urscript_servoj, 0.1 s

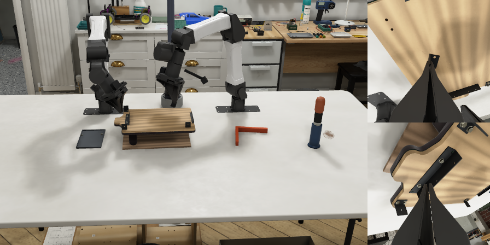R joints 5 -2 108 64 57 -40, 322 -210 125, 10 55 -83, -75 59 30, 3. L joints 59 8 93 61 89 -56, 272 7 139, 14 -28 -95, 88 -40 25, 0. Camera 1876 -40 835, -90 5 -44, 5 100 0
servoj([0.0844, -0.0368, 1.8838, 1.1224, 1.0034, -0.6943]) # right
rq_move(245) # right
servoj([1.0368, 0.1321, 1.6286, 1.0639, 1.5508, -0.9781]) # left
rq_move(254) # left

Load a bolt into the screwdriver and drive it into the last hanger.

servoj([0.0395, -0.0781, 1.9670, 1.0831, 1.1182, -0.8961]) # right
servoj([1.0306, 0.1638, 1.5940, 1.1577, 1.5555, -0.7981]) # left
rq_move(255) # left
